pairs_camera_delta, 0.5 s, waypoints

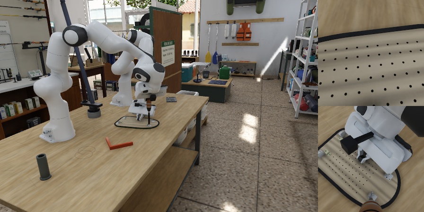R -66 -45 1405, -24 59 77, 92 -13 38, 33. L -145 93 1562, -27 87 -41, -92 -11 38, 0. Camera 605, -2 -95 -32

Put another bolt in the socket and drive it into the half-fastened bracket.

R: position x=-1 y=+4 z=+2 rotation rx=+0.0 ry=+0.0 rz=+0.1 grip=-10 | L: position x=+0 y=+5 z=+2 rotation rx=+0.2 ry=-0.1 rz=+0.1
